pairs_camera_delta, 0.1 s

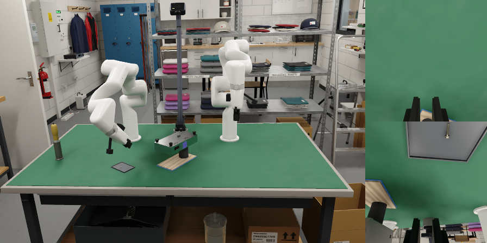R -303 120 1732, 41 53 74, -82 -14 55, 14. L 290 -31 1719, 4 95 32, -25 32 -91, 14. Camera 797, -3 -95 -32

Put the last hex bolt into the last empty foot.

R: position x=-13 y=+19 z=+7 rotation rx=-7.7 ry=-2.5 rz=+5.2 | L: position x=+0 y=+0 z=+0
